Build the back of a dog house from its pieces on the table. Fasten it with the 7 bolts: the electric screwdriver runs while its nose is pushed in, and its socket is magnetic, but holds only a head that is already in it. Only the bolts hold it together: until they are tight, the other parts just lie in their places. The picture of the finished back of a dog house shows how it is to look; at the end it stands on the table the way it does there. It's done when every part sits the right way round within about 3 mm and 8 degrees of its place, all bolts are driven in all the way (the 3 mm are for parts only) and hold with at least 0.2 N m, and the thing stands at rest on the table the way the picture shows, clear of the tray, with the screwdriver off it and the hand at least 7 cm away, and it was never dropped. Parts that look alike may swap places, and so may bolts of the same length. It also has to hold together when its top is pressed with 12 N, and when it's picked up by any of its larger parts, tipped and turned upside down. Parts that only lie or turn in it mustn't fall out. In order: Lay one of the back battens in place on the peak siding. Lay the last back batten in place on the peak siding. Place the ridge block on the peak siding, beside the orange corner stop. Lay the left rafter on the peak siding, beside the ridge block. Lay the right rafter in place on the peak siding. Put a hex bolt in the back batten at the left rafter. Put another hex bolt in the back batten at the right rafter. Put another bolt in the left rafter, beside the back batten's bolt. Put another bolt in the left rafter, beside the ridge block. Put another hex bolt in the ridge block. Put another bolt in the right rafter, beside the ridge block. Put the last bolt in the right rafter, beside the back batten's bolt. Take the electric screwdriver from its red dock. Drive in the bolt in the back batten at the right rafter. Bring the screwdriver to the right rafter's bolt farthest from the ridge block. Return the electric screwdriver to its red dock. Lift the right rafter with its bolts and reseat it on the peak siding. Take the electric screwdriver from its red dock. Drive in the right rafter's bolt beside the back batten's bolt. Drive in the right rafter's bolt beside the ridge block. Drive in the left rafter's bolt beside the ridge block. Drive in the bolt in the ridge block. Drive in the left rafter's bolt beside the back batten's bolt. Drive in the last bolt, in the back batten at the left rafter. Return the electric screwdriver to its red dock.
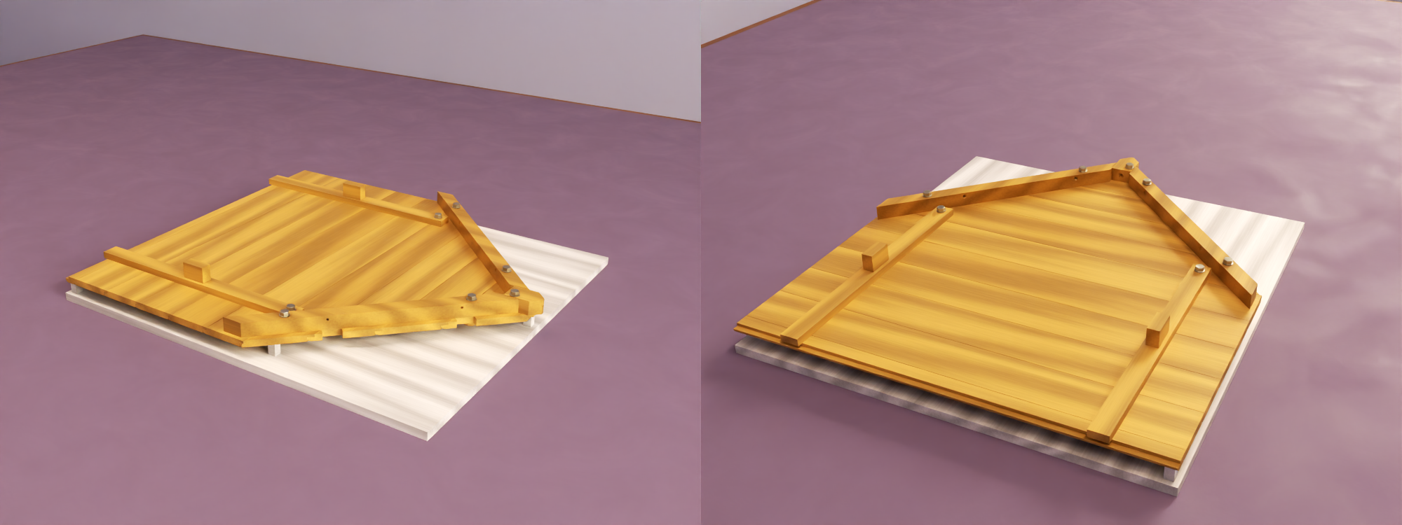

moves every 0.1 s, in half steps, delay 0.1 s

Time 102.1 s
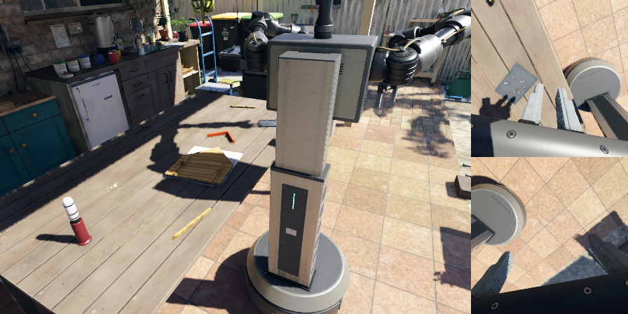C531 R679631591500600500584500555110e714536547 L583631660500600501543501410020e527541652

L502502504 B557500500
B555500500
B549500500
B539500500
B525500500
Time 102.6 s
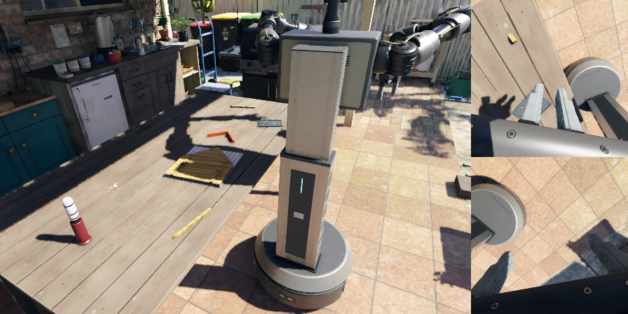C531 R692632618500600499584500555110e726537573 L597632686500600500543500410020e539541677

R498496494
hold
hold
hold
hold
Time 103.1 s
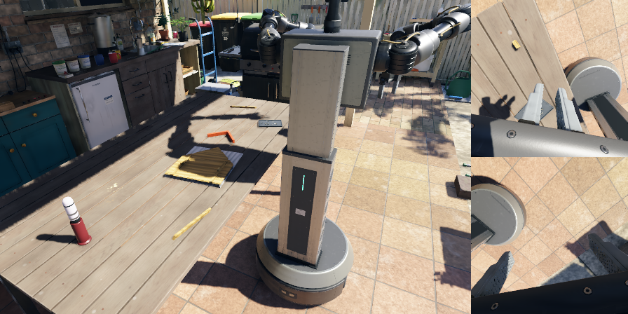C531 R694631620500600500584500555110e729536579 L598631689500600501543501410020e542541683

hold
hold
hold
hold
hold
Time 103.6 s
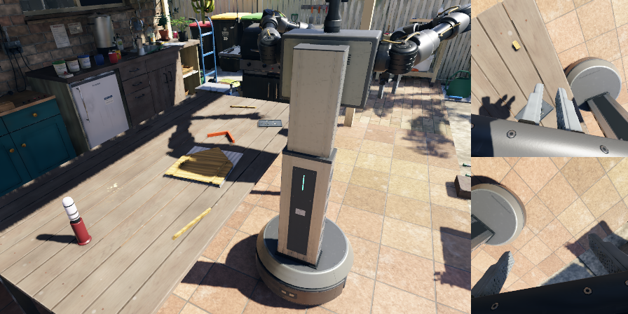C531 R694631621500600500584500555110e729537579 L598632689500600500543500410020e542541683

hold
hold
hold
hold
hold
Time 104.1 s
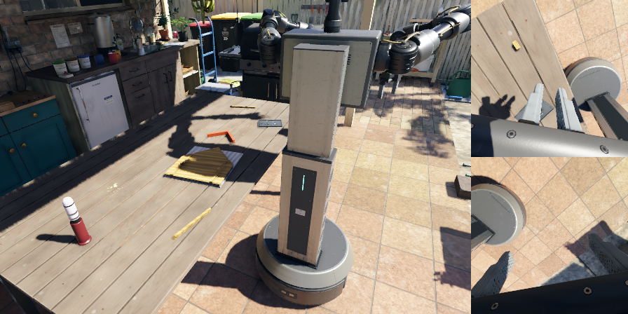C531 R694632621500600500584500555110e729537579 L598632689500600500543500410020e542541682

hold
hold
hold
hold
hold
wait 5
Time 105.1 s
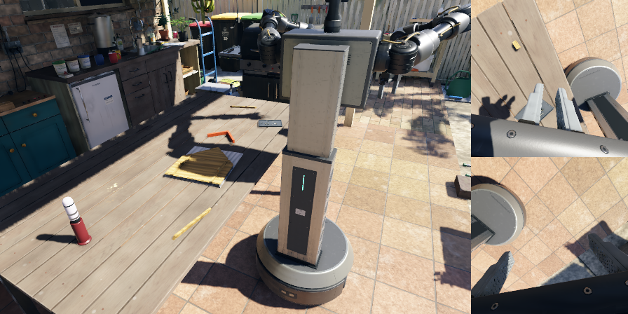C531 R694631621500600500584500555110e729536579 L598632689500600500543500410020e542541682

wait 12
L496510506500494500500
L492524516500486500506
L486546532500472500500
L482564544500462500500
L482578552500454500500
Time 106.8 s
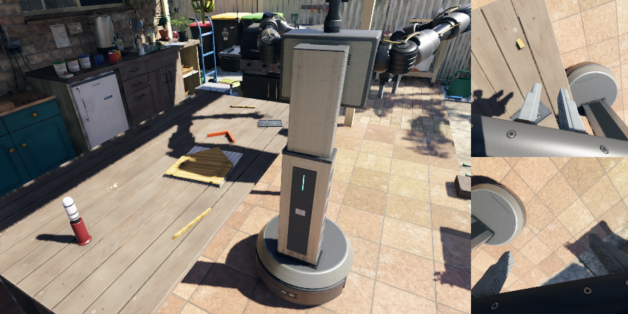C531 R694631621500600500584500555110e729536579 L596639694500600500555500417026e541545683

L484586554500448500500
L482588556502446500500
L480588556502446500500
L480586552502452500500
L484584544502460500500
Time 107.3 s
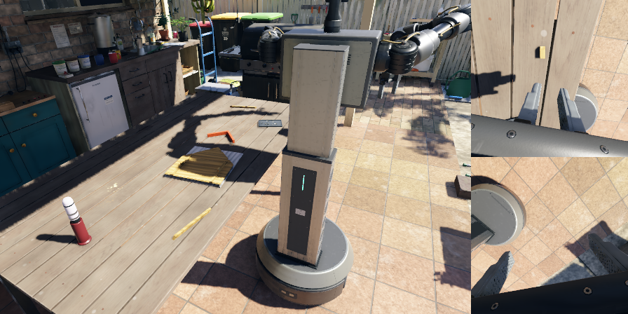C531 R694631621500600500584500555110e729536579 L591661708499600500587501450026e543562685

L490570528502474500500
L496552512500488498500
L500526504
L500510500
L500500500502500500500
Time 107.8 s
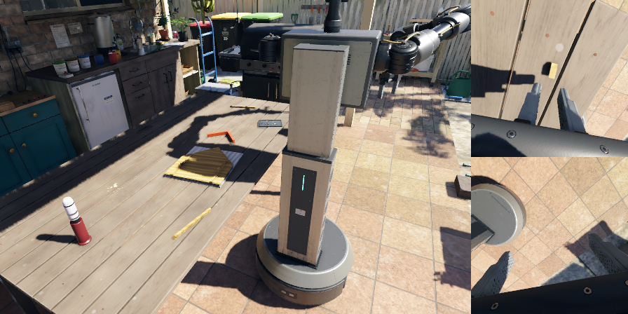C531 R694631621500600500584500555110e729536579 L589675713500600499594500465026e546574683

hold
hold
hold
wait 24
L502504500
L504520502
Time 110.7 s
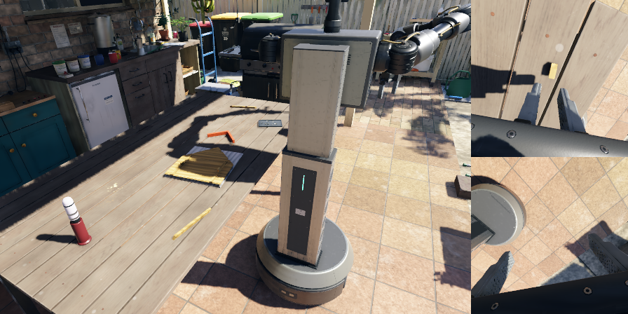C531 R694631621500600500584500555110e729536579 L589675713500600500594500465026e546574683

L504536502
L502544500
L500542498
L500532498
L502520498
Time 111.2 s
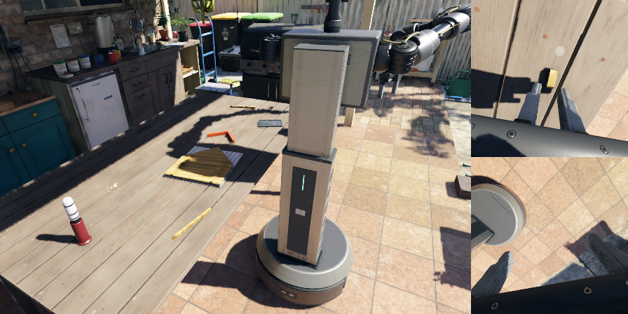C531 R694632621500600500584500555110e729536579 L590684713499600500594500465026e549580682

hold
hold
hold
L498500502500500500474
hold
L500500500
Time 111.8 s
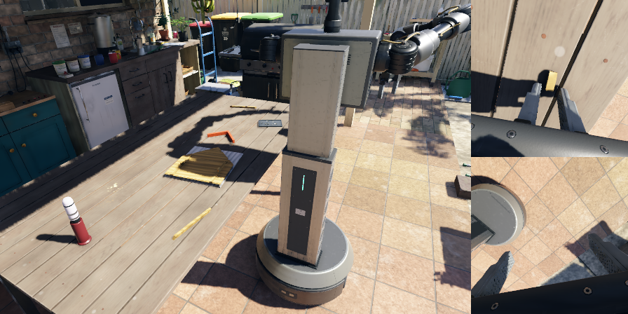C531 R694631621500600500584500555110e729536579 L590686713500600500594500465026e550582681

hold
hold
hold
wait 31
L500494500
L500478500
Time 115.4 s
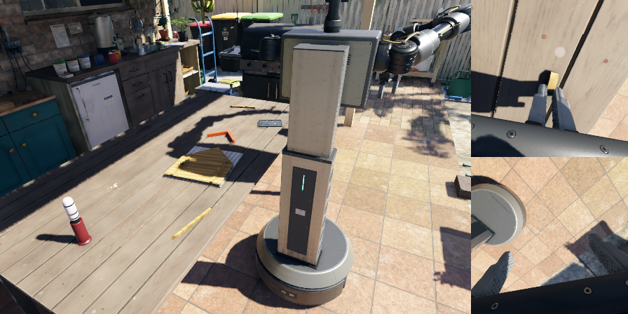C531 R694631621500600500584500555110e729536579 L590686713499600500594500465010e551582681

L500458498
L498438494
L496422492e470438514
Re500500500 L490414488
L484410480
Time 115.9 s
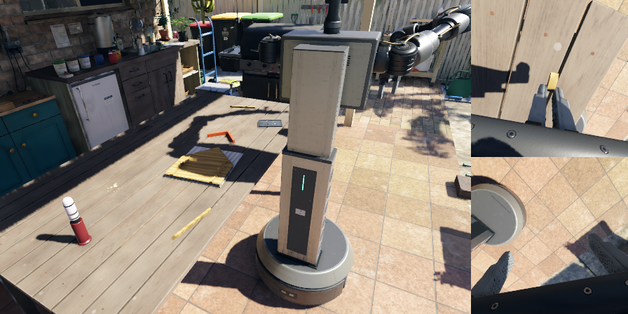C531 R694632621500600500584500555110e729537579 L590672712500600501594500465010e546573684

L482402474
L476410466
L478404464
L480406462e458436494
L484408464e466430492
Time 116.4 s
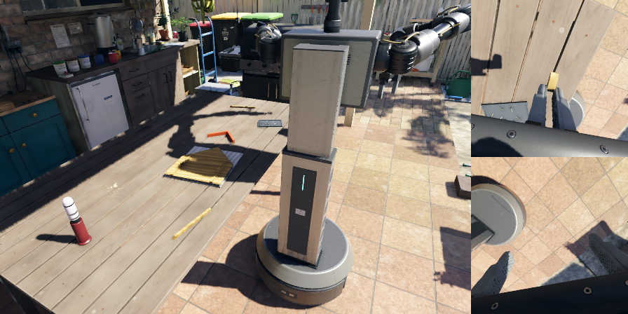C531 R694631621500600500584500555110e729537579 L584647705500600501594500465010e533556685

L488418468e478428488
L494438476e490438488
L494464484
L498482492
hold
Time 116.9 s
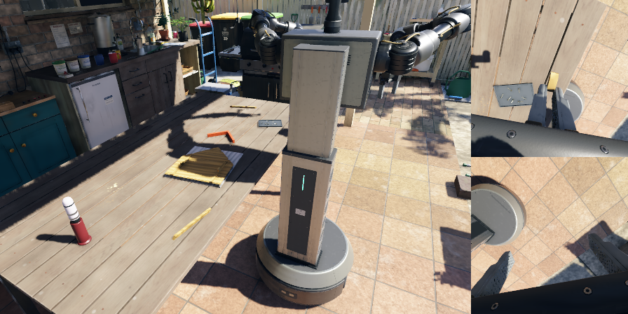C531 R694631621500600500584500555110e729537579 L582631698500600500594500465010e528540682

hold
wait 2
B500500501
R498500502 L496500500500498500500 B500500504
R494500508500498500500 L490500500 B500500510
R488500514500496500500 L480500500500496500500 B500500516
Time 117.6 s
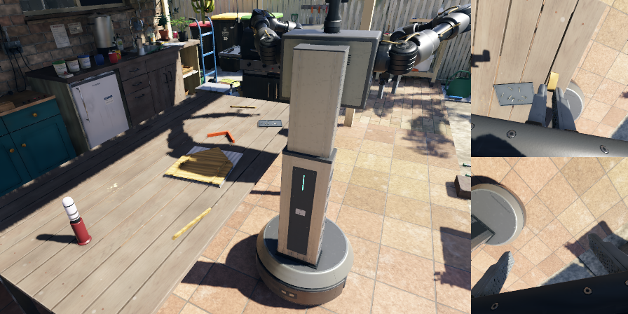C531 R694632622500600500584500555110e729537579 L581631698499600500594501466010e527540682

R484498518500494500500 L472500500500494500500 B500500521
R484498520 L470500500 B500500526
R484498518500496500500 L472500498500496498500 B500500532
R484500516500494500500 L474500496500494500500 B500500537
R484500516500494500500 L474500494500494500500 B500500541
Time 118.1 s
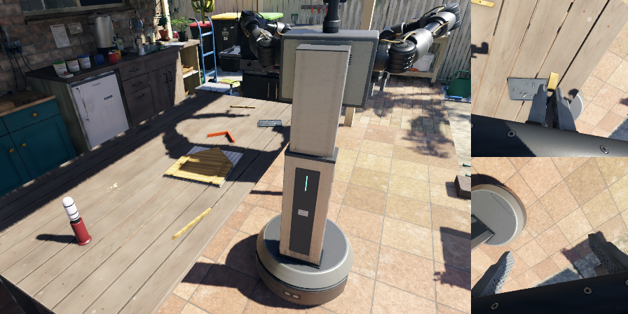C531 R683631635500600500576500565110e722537596 L562631696500600500597500477010e509540675

R486500514500496500500 L476500494500496500500 B500500546
R484500514500496500500 L476500494500496500500 B500500551
R482498514500496500500 L474498494500496500500 B500500555
R482498512500496500500 L476498492500496500500 B500500559
R484500510500496500500 L478500490500496500500 B500500563
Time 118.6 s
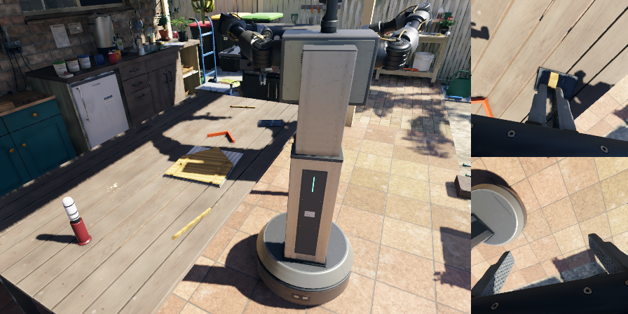C531 R661632654500600499560501580110e707537623 L530631688500600500600500499010e482541657

R484500508502496500500 L480500490500496500500 B500500568
R484500508502496500500 L482498490500496500500e486494488 B500500571
R484498506500496500500 L484498490500496500500 B500500573
R488498504 L488500490 B500500576
R488500502500498500500 L488500490500498500500 B500500579
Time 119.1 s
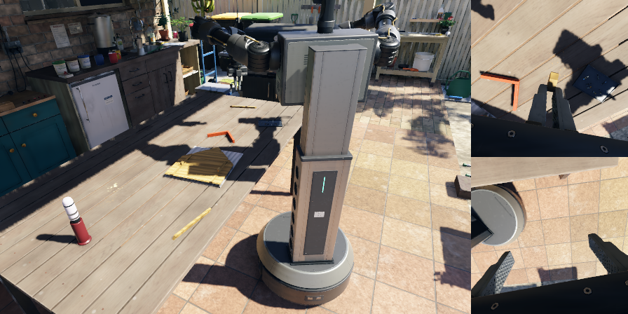C531 R627632671500600500534500594110e679537652 L491631666500600500596500528010e453540624

R488500502500496500500 L488500490500496500500 B500500581
R488500500 L490498490 B500500583
R490498500502498500500 L494498490 B500500585
R492500498 L496498490500498500500 B500500586
R496498498500498500500 L496500492 B500500586
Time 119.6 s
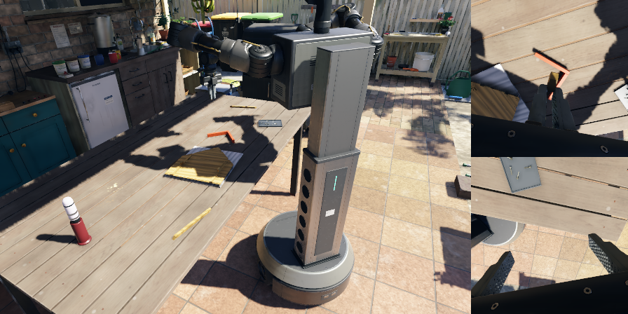C531 R583632678500600500502500600110e639537676 L457631629500600499582500558010e434541577

R498500498 L498500494 B500500588
R498500500 L500500496 B500500588
R498500500 B500500587
B500500587
R502498500 L502498500 B500500585
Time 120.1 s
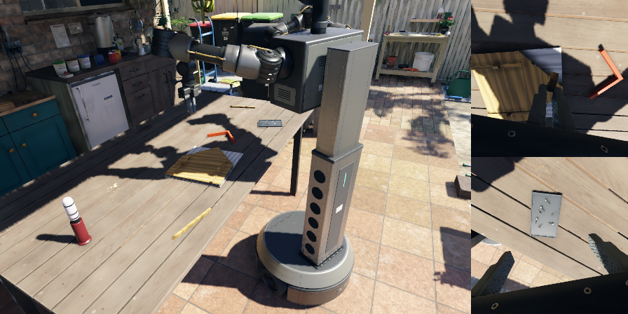C531 R539632670500600500469501595110e593537686 L436631582500600499558500581010e431541525

R504498500 L502498502 B500500585
R506500502 L502498504 B500500583
R506500502500502500500 L502500506 B500500581
R508500504 L500500510500502502500 B500500579
R508500506500502500500 L500498512 B500500576
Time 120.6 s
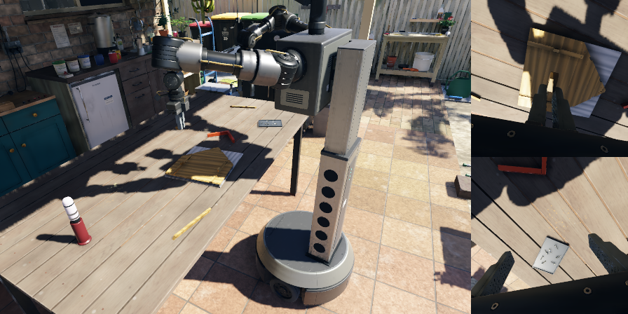C531 R504632650500600500441500581110e550537682 L432631535501600500530500595010e445541479

R510500508 L500498512500502500500 B500500573
R512500510500502500500 L500498514500502500500 B500500569
R510498510500504500500e508492506 L498500516500504500500 B500500566
R510500512 L496500516500504500500 B500500563
R510500512500504500500 L496500516500504500500 B500500558
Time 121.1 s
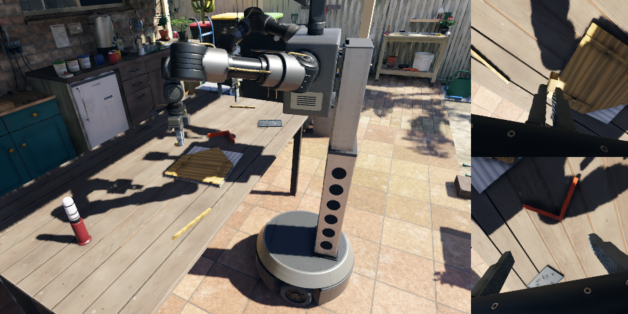C531 R480631627501600500423501564110e516537670 L440631497500600500506500600010e466540447

R510500514 L494500518 B500500555
R510498514500504502500 L492498520500504500500 B500500550
R510500516500504502500 L492498520500504500500 B500500546
R510500518500504500500 L492500522500504500500 B500500541
R510500520500504500500 L490500522500504500500 B500500536
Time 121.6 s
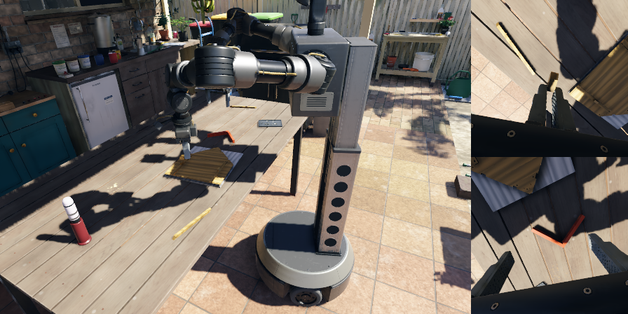C531 R468631608500600500414500551110e495536657 L449631474500600500489500599010e485540430

R510500520500506500500 L488500522500504500500 B500500530
R512500522 L486498524500506500500 B500500525
R512500522500504500500 L486498526500506500500 B500500520
R510500522500506500500 L488498526500504500500 B500500514
R510500522500506500500 L488500524500504500500 B500500509
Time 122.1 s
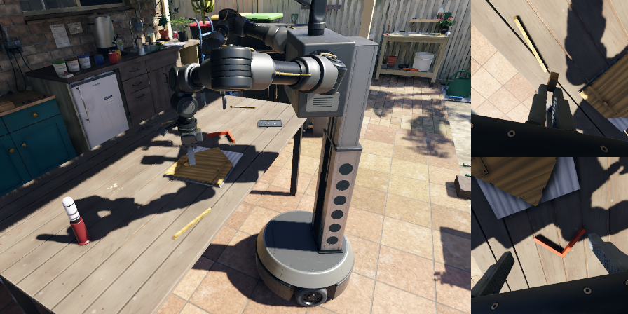C531 R464631601500600500410500544110e486537652 L454631465501600500483500599010e494540425

R510500522500504500500 L486500524500506500500
R510500520500504500500 L486500522
R508500518500504500500 L490500518500504502500
R506500512 L494500514
hold
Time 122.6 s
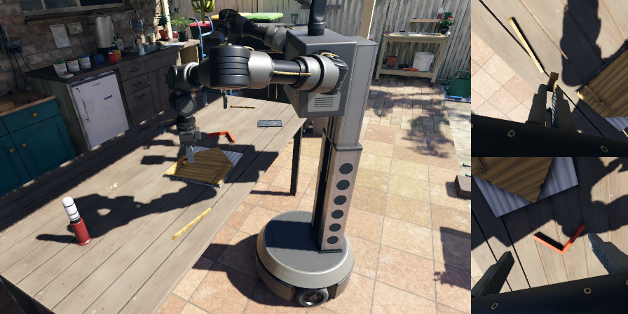C531 R466632604500600500412500547110e486537655 L452631469500600500485500599010e492540428

hold
hold
hold
hold
hold
R500500500500502500500
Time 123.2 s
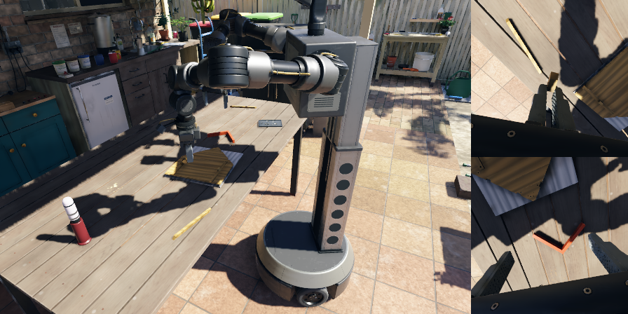C531 R466632605500600500412500547110e487537656 L452631470500600500486500599010e492540429

R500500500500500500500
hold
hold
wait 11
R502500496500502498500 L502500506502500500500
R504500484496510494500 L508504522506500500500
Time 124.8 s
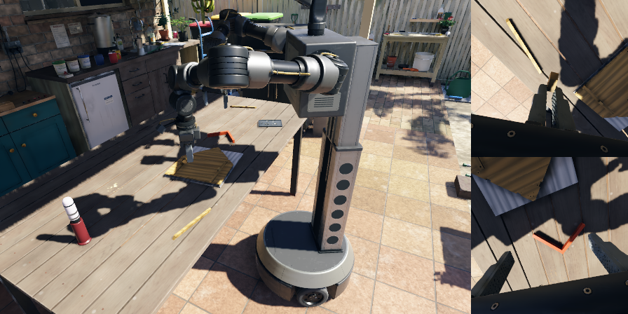C531 R466632605500600500412500547110e487537656 L452631470500600500486500599010e492540429

R504500470492518488460 L516510542512502502500
R506502452486530482460 L521514566522504504500
R509504436482540476460 L527518586528504504500
R511504422478546474460 L533522600532504504500
R511502418474548474460 L537524608534506502500
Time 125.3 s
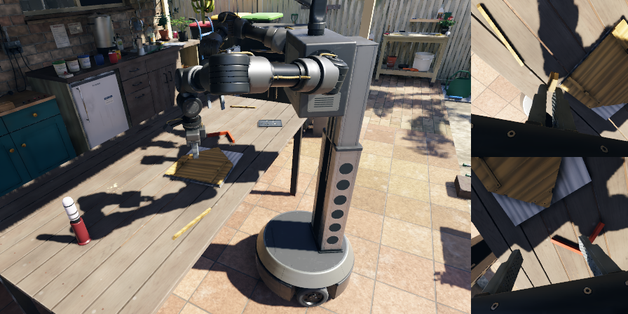C531 R468632595512599490424515563076e484541653 L456633482498599513488486598010e492545427

R509502418470550478470 L539522608536506502500e496544494
R509500420468550480500 L541518608536504502500
R509502420466550484500 L539518612534504504500
R509504418464548486500 L537522612534506504500
R505500416462548490500 L537522612536506502500
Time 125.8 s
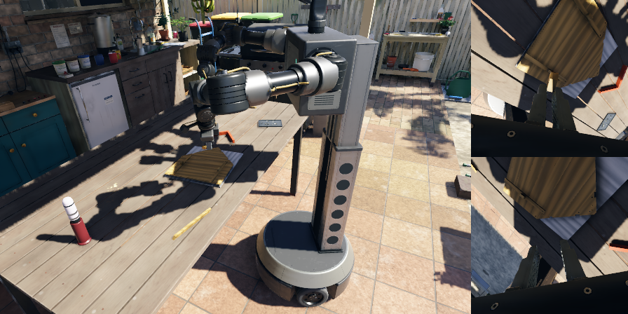C531 R470633574519589458463546581031e483553656 L466639510497591542493458590010e490557427

R503502418464546492500 L537522608536504502500e492570518
R505514420470540496500e506568506 L537520600534504502500
R505526428478530498500 L533514586528504500500
R502528446486516500500 L521510564522502500500
R502524466 L510506542514502500500
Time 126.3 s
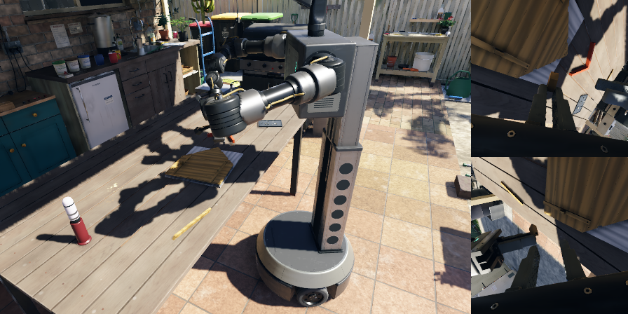C531 R471636553504573431496569572031e485571659 L475644537498575566497434575010e488575432

R502516486498502502500 L506504520
R502506496 L502500506
hold
hold
hold
